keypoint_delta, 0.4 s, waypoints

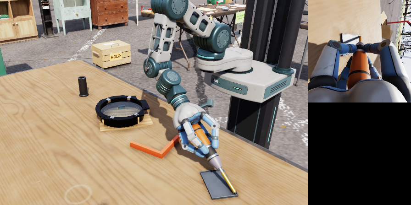R 163 510 700, 44 54 -72, -55 -48 -69, 27, tips 0 -23 156, 25 0 156, 0 23 157, -22 0 157. Base. Camera 1354, 0 45 89, 100 0 0

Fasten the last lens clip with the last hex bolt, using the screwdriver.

R499497502493494492508510512t499527484i461495474m497458469r543495468
